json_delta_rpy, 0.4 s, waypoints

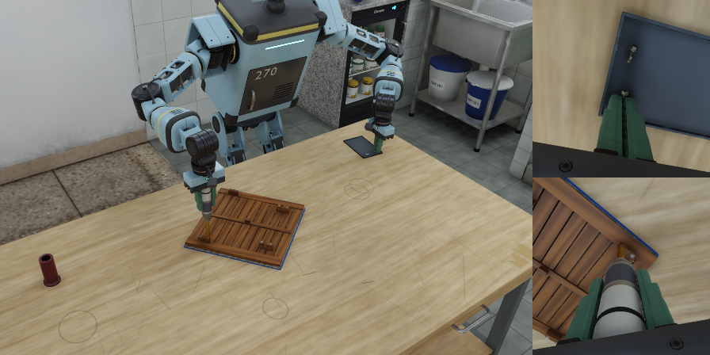R 501 -527 171, 1 1 -100, 2 -100 -1, 31. L 366 328 15, 0 0 -100, -100 10 0, 2. Base. Camera 1628 -1096 1143, -67 47 -57, 56 83 3

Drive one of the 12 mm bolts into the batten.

{"right": {"position": {"x": -4.2, "y": -2.1, "z": 0.1}, "grip": 0.01}, "left": {"position": {"x": -0.2, "y": 0.2, "z": -0.1}, "grip": 0.00}, "base": {"forward": 0.1, "left": -0.1, "turn_left": 0.0}}
